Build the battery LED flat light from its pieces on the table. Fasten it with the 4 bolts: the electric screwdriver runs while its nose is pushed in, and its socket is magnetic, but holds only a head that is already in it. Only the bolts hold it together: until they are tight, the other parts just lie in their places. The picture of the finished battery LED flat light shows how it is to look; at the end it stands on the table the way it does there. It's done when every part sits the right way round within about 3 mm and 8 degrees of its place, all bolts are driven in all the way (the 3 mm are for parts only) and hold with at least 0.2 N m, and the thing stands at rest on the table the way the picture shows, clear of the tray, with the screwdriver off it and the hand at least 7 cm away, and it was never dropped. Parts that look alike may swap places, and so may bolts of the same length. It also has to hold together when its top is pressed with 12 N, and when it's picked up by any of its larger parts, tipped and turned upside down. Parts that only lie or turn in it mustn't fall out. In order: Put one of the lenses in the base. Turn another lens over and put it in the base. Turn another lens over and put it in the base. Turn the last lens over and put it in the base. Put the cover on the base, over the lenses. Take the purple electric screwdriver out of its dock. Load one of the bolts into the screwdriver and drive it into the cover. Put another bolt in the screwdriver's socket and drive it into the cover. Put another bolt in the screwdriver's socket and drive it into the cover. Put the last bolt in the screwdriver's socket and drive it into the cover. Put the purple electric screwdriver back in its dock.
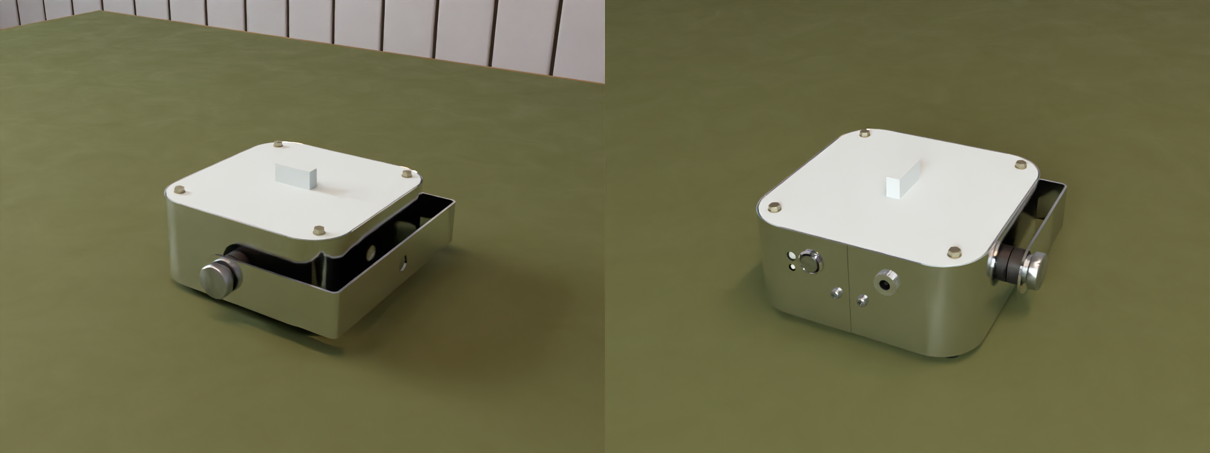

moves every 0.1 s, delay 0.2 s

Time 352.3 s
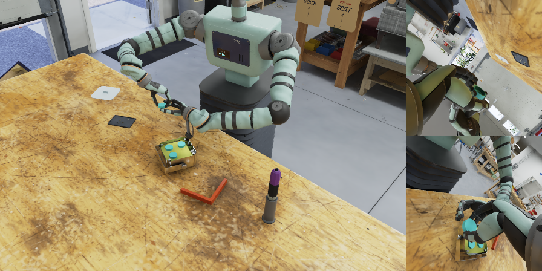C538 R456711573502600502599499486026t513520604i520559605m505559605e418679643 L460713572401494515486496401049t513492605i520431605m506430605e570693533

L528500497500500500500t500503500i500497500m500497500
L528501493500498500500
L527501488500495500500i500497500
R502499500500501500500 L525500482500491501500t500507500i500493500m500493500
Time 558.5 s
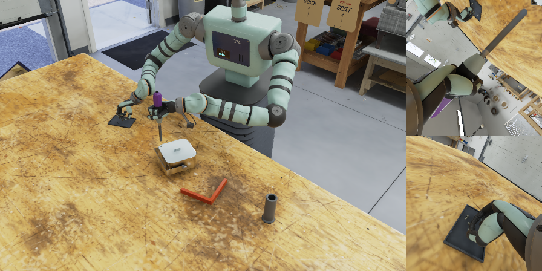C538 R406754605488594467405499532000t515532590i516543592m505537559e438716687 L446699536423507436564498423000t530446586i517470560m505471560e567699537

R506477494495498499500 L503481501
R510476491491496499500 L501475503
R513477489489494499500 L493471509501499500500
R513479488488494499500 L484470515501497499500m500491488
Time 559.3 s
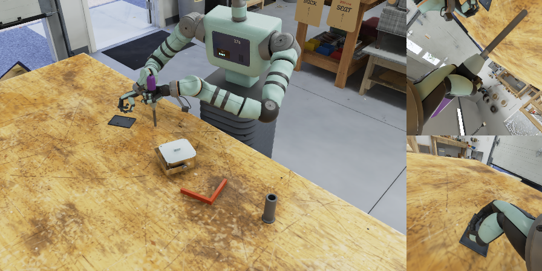C538 R412739598495585448403507521000t515533590i516543592m505537559e440718688 L440683541426507433567498426000t530446586i516470560m504471559e558693537

R508491491489494499500 L481472517501496500500e469490514
R507493492489495498500 L484476513
R507494491489495498500 L492485507500499500500m501491488
R507494491490495499500 L499494503
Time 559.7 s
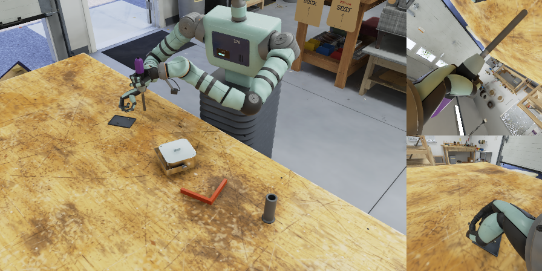C538 R415735592501576434401511511000t515533590i516543592m505537559e438715691 L431670549431508428572498430000t530446586i516470560m504471559e543688543

R508496492490495499500 L502497500
R508497492490494499500
R507496492490494498500
R507497492490495498500 Lm500491488
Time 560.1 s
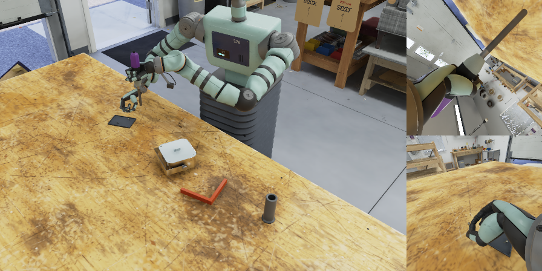C538 R418732588508564424401515502000t515533590i516543592m505537559e439715694 L428667550431508428572498431000t530446586i516470560m505471559e540686544

R508498492490495499500e503501503
R509498491490495499500
R508498492490495499500
R507499493490495499500
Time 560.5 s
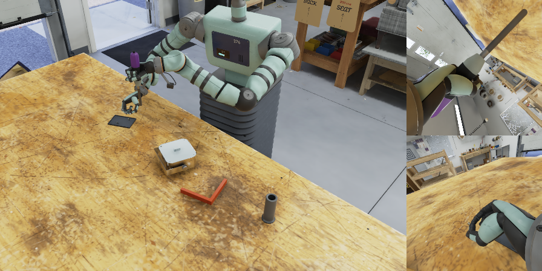C538 R421731584516552416402516491000t515533590i516543591m505537559e440715696 L428667550431508428572498431000t530446586i516470560m505471559e539686544

R507500493490495498500
R507500492490495498500
R506498491490495499500
R506497491490495499500
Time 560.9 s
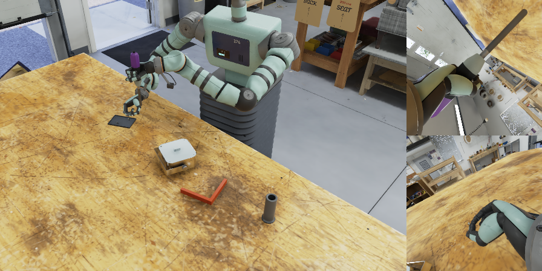C538 R424731580524539411403516481000t515533590i516543591m505537559e443717697 L428667550431508428572498431000t530446586i516470560m505471559e540686544

R506496491490495499500
R507495491490495498500
R507495491489495498500
R507495491489495499500 Lm499491488
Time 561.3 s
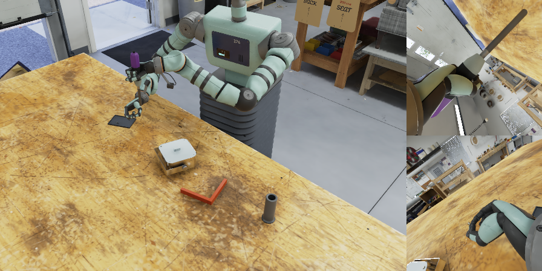C538 R426730575531525408405514472000t515533590i516543591m505537559e445719696 L428667550431508428572498431000t530446586i516470560m505471559e540686544

R507494491489494499500
R507493491490494499500
R507493490490495498500 Lm500491488
R508494489489495498500
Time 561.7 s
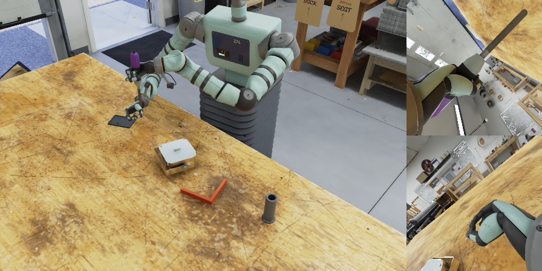C538 R429728571539509408408511462000t515533590i516543591m505537559e448722693 L428667550431508428572498431000t530446586i516470560m504471559e540686544

R510493488489494498500
R512492487489494499500
R512492485489495499500
R512491485489495498500
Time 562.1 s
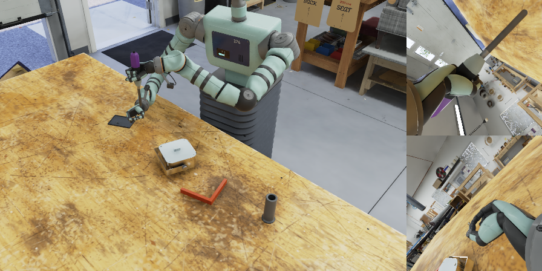C538 R433725566547493412412506453000t515533590i516543591m505537559e450725688 L428667550431508428572498431000t530446586i516470560m504471559e540686544

R511492486490495498500
R509493488491495499500
R507493491494497500500 Lm501491488
R505495495496498500500
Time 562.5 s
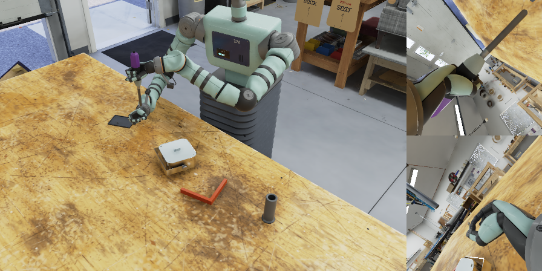C538 R437721560553478418416500445000t515533590i516543591m505537559e452728680 L428667550431508428572498431000t530446586i516470560m504471559e539686544

R503496497
L502498501
hold
hold
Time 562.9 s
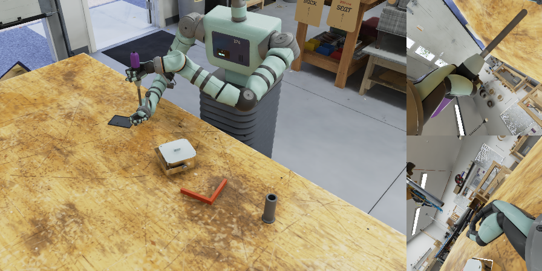C538 R439720557556472422418496442000t515533590i516543591m505537559e453729676 L428667550431508428572498431000t530446586i516470560m505471559e539686544

Li502491484
Lm500491488
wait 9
Lm499491488
hold
hold
hold
Li501491484
Lm500491488
hold
hold
hold
Lm501491488
hold
hold
hold
hold
hold
hold
hold
hold
Lm500491488
L502499500501500500500
L503501499501501500500
